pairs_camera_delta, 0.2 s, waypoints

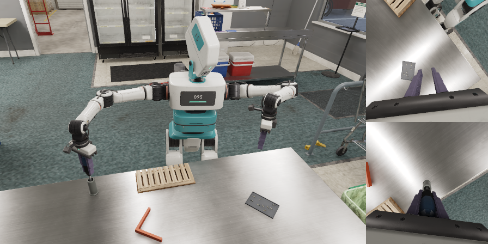R -468 239 1200, -3 84 55, -88 -29 39, 30. L 400 116 1248, -2 83 56, 33 -52 79, 32. Base. Camera 1035, 3 -83 -55

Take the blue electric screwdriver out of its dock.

R: position x=+2 y=-31 z=-21 rotation rx=+0.0 ry=-0.1 rz=+0.1 grip=-30 | L: position x=+0 y=+0 z=+0 | base forward=+0 left=+0 turn_left=+0.0
